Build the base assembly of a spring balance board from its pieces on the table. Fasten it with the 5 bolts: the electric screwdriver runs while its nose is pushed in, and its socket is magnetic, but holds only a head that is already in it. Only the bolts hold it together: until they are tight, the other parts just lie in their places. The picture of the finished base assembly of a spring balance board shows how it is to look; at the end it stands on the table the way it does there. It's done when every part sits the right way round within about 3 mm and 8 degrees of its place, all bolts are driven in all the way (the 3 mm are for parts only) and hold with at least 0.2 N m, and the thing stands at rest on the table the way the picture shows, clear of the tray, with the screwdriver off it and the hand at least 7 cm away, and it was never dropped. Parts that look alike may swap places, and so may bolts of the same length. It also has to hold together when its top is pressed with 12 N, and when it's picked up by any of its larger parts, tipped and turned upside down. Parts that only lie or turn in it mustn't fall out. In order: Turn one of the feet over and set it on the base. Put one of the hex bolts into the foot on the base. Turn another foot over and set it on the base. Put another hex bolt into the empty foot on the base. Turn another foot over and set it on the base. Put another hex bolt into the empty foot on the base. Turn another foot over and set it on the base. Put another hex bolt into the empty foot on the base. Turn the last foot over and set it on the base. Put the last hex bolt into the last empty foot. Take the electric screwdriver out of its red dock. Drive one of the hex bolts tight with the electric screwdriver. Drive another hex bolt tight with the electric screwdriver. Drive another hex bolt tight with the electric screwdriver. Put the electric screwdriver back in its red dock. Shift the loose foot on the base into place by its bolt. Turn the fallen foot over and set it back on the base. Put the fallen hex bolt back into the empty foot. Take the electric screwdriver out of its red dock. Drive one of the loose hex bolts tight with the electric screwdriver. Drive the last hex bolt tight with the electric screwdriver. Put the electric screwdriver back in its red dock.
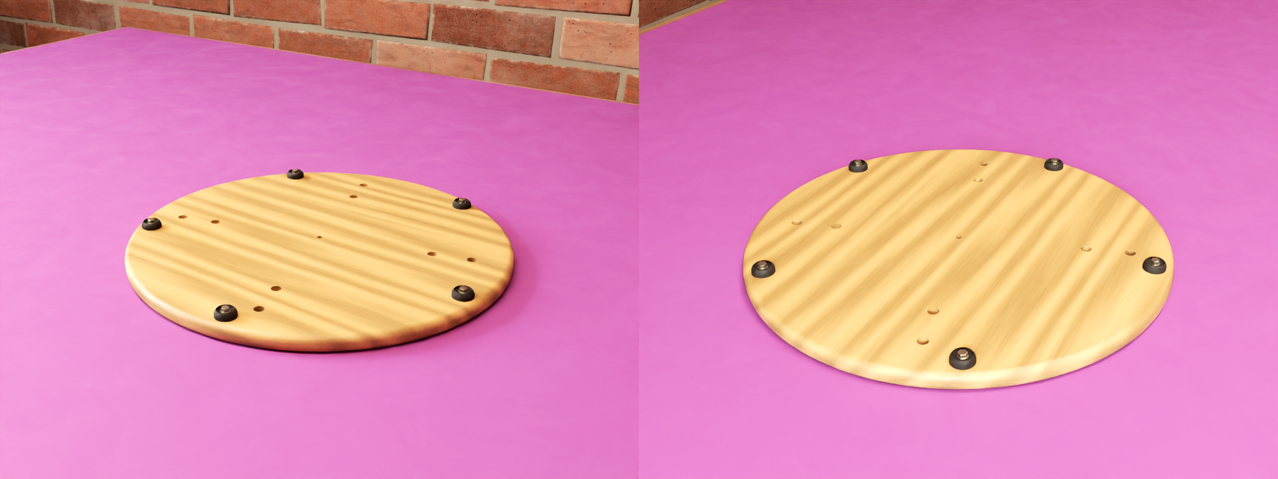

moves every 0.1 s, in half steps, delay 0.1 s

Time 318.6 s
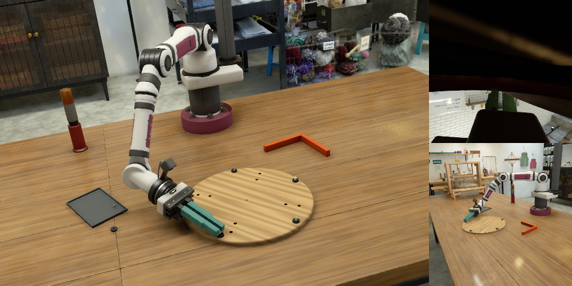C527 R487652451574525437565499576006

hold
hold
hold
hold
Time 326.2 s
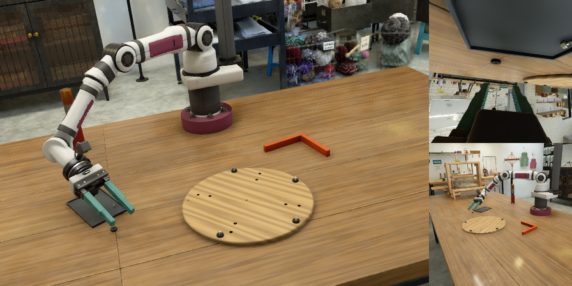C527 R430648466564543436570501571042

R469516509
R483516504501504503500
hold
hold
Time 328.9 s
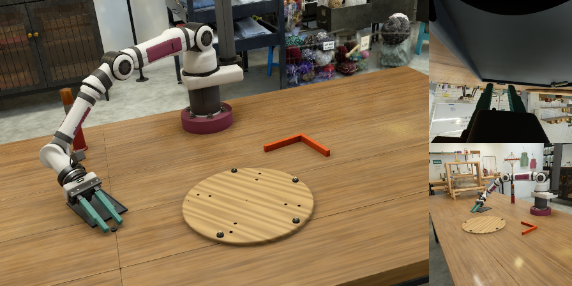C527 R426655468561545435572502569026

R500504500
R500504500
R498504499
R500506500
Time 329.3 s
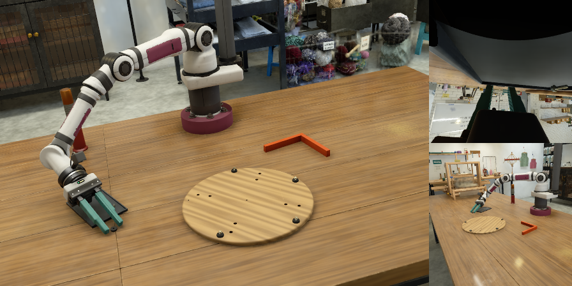C527 R426656468561545435572502569026

R500508500
R500510500
R500500500
hold
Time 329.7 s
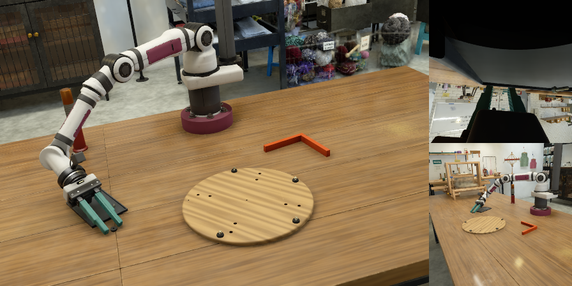C527 R425656468561544435572502569026

hold
hold
hold
hold
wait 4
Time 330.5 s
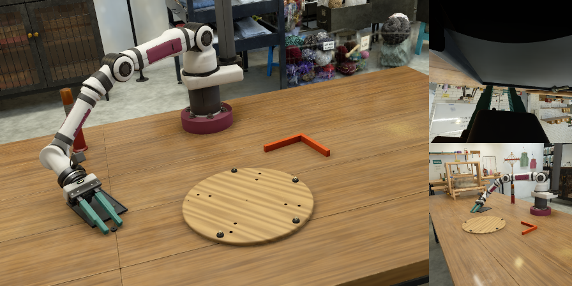C527 R426656468561545435572502569026

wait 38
R500500500500500500488
hold
hold
hold
hold
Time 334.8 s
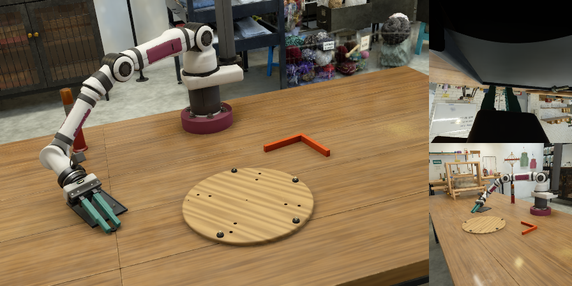C527 R426656468561545435572502569016

R504494501502498501500
R506486502504498501500
R517482506515494506500
R531484514526488510500
R536488523538484517500
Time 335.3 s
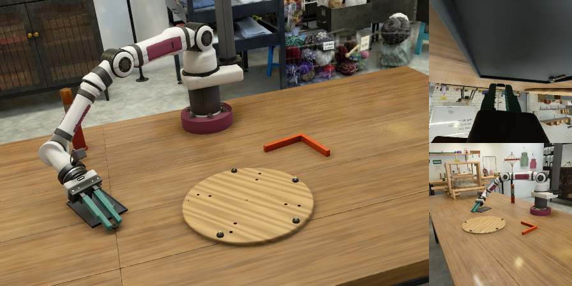C527 R427654469561549438571500571016

R539492528550482526500
R536492529552482537500
R532490527551482545500
R532490527549484551500
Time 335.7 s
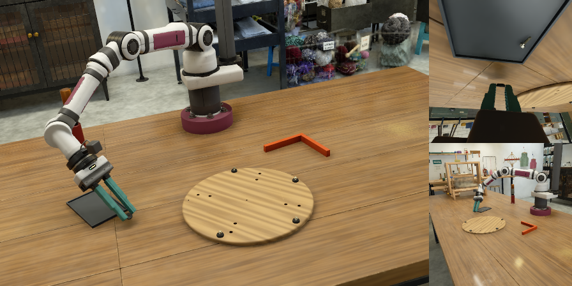C527 R437652474553579470562488577016

R538492530548486555500
R543496534547488557500
R546500537542490559500
R540502535533494558500
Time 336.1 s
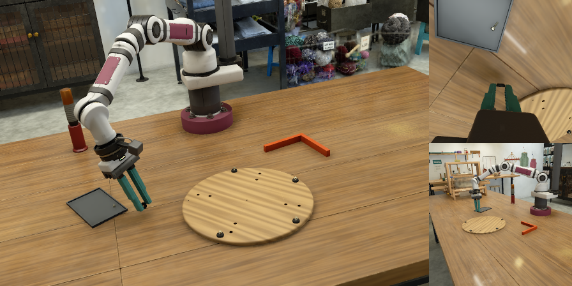C527 R446651480518598504561485578016

R532502529526496555500
R524506522518498548500
R516508515511498538500
R510510508505498526500
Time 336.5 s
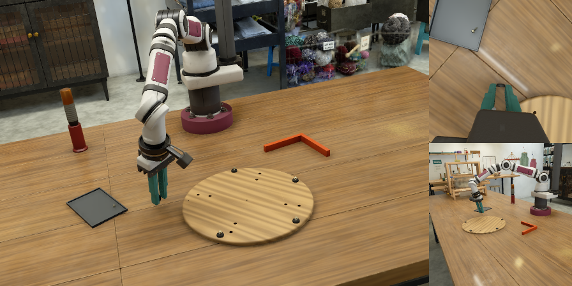C527 R453652486482596521563495578016

R505512504501498515500
R502510501
hold
hold
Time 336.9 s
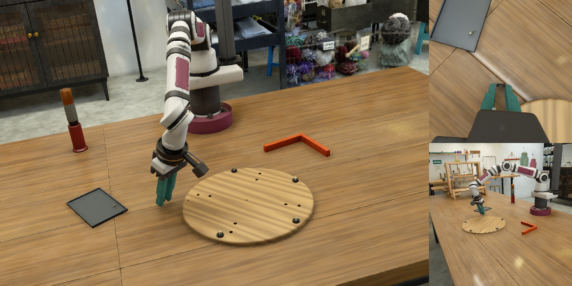C527 R454654487472594521562501578016

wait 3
R500504500
R500508500
R500510500
R500510500
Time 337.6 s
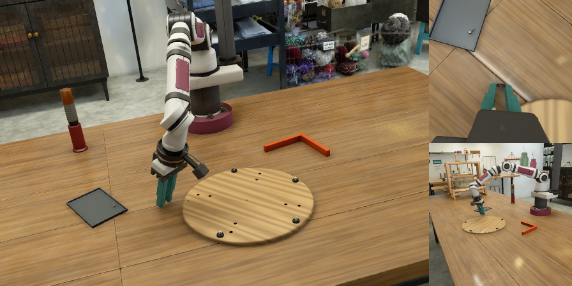C527 R454655487472594521562501578016

R500508500
R500506500
R500504500
R500506500
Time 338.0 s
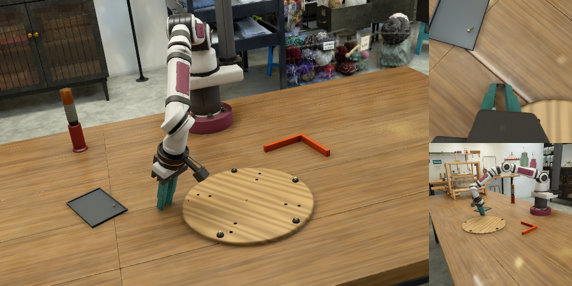C527 R454657487472594521562501578016

R500508500
R500508500
R499508502
R499510502
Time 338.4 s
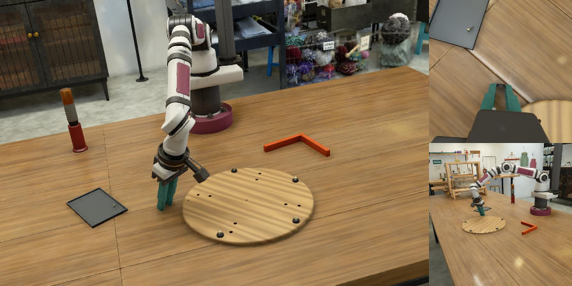C527 R454657487472594521562501578016

R500500500
hold
hold
hold
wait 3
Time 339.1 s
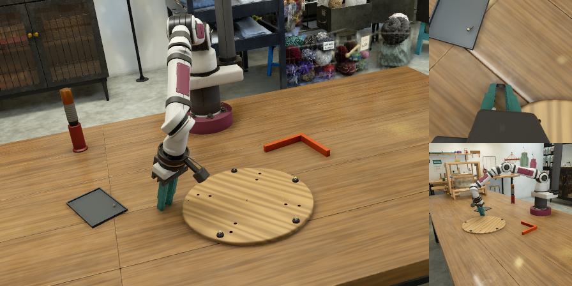C527 R454657487472594521562501578015

R500500500499500497500
R503500499494500493500
R505500498490500488500
R506500496489500485500
R506502496487500484500
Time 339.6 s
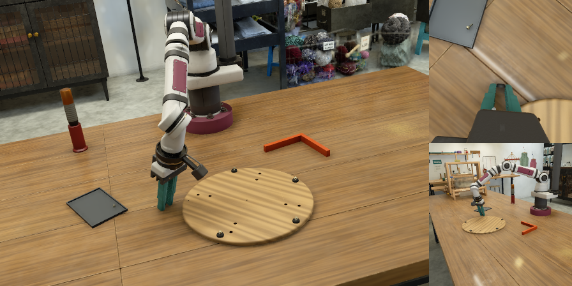C527 R454657486477596517562501578016

R504502495486500482500
R504502495486500482500
R504502495486500482500
R505504498486500482500
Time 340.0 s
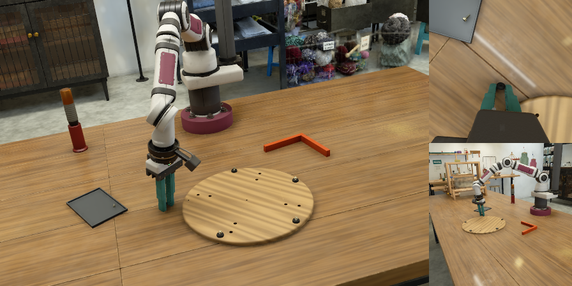C527 R455657485491599506562501578016

R503504497487500484500
R503504499491500490500
R503502499498500495509
R503502499501500498500
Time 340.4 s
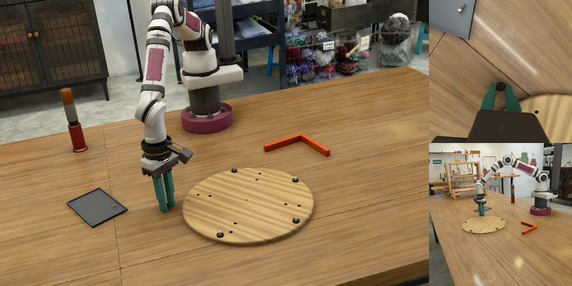C527 R456658485501600497562502578016

hold
hold
R500500500
hold
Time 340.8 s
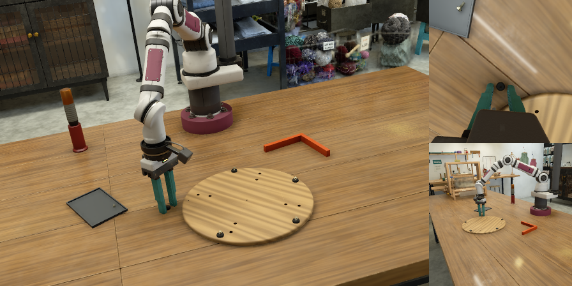C527 R456658485501600498562501578025

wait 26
R497498501
R495498502
R495500502500500500488
R497500501
hold
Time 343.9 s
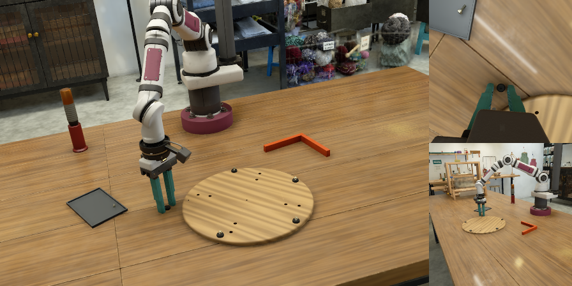C527 R455658485501600498562501578025

hold
hold
hold
hold
hold
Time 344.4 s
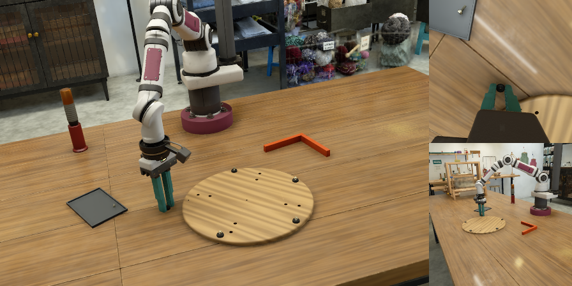C527 R455658485501600498562501578015

hold
R502492501500500500497
R506482502
R521478508
R535478514
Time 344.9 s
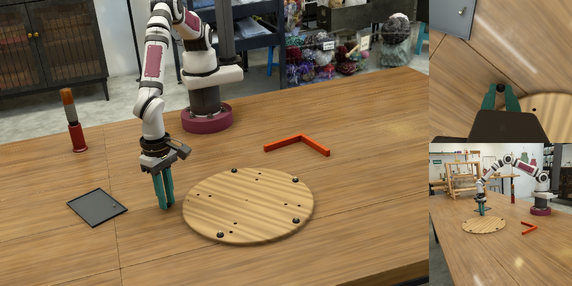C527 R456655485501600498562501578015

R543476517
R540474518
R529486513
R519500507
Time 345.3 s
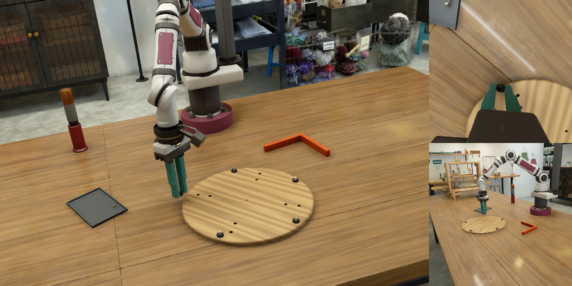C527 R465650489501600497562502578015

R510506502
hold
hold
hold
hold
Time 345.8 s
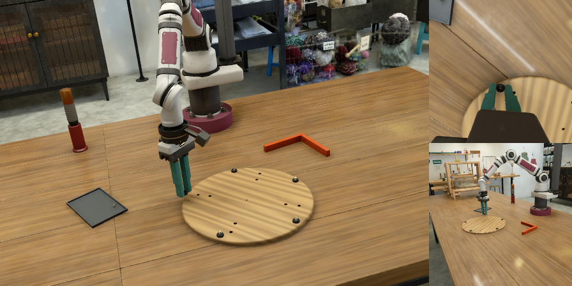C527 R466651489501600498562501578015

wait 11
R503502499
R506506496
R507508494
R507508494
R506508496
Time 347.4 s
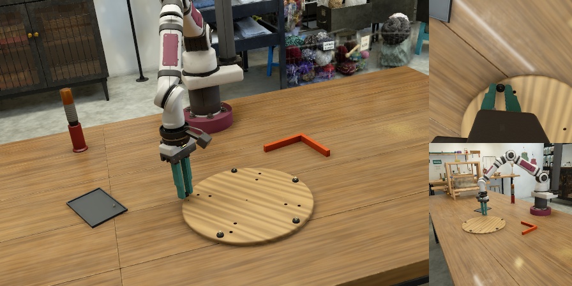C527 R467652489501600498562501578015

R504508495
R504508495
R503506497
R501504498
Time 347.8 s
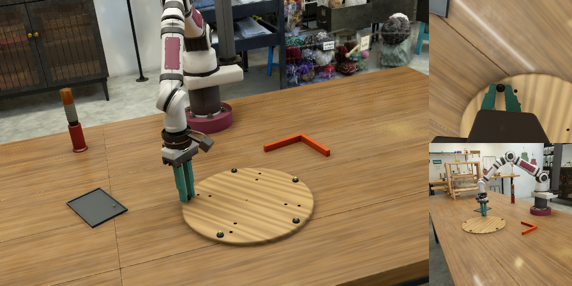C527 R468654488501600498562501578015

R500504500
R500504500
R502506501
hold
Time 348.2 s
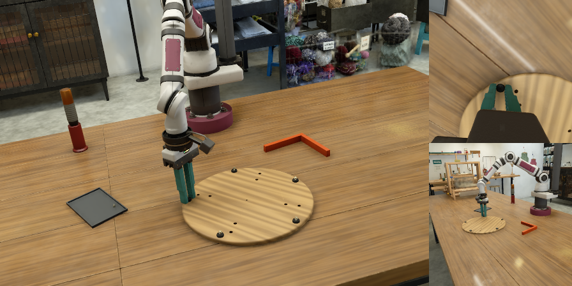C527 R469655488501600498562501578015

R500500500
hold
R500500500
hold
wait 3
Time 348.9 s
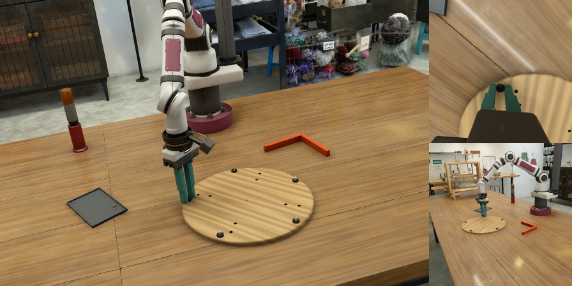C527 R469655488501600498562501578015

hold
hold
hold
hold
hold
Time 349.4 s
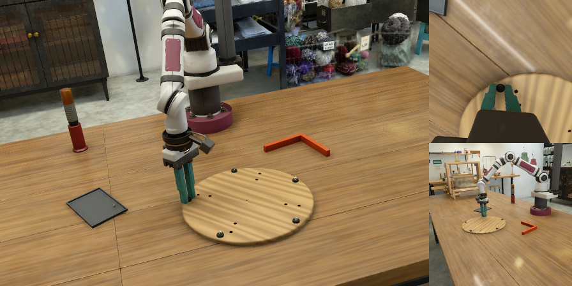C527 R469655488501600498562501578015

hold
hold
hold
hold
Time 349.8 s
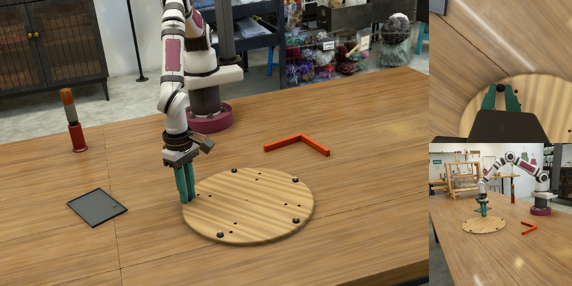C527 R469655488501600498562501578015

hold
hold
hold
hold
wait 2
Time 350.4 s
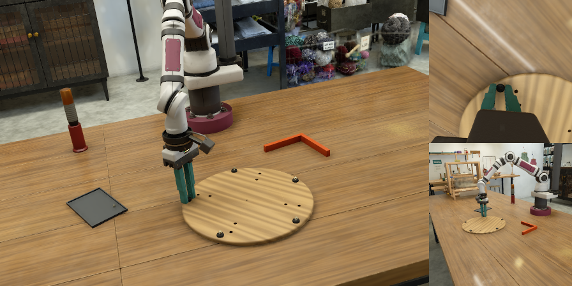C527 R469655488501600498562501578015

hold
hold
hold
hold
